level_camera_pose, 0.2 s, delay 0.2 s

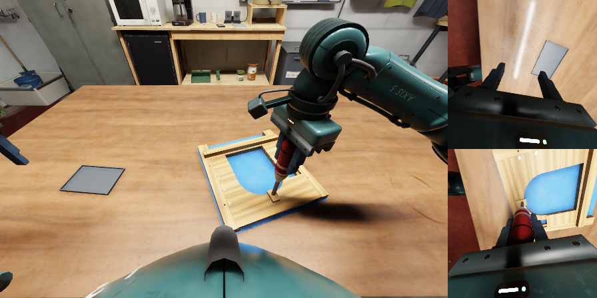R 133 264 238, -1 100 -1, -34 1 94, 34. L -419 251 189, -1 100 0, 0 0 100, 70. Base. Head 0 44. Camera 424, 0 69 72, 100 0 0
R533566309499600499466501594034 L395563297499600500500500600070 B500500500 E500500

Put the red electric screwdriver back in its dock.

R533564309499600499466501594000
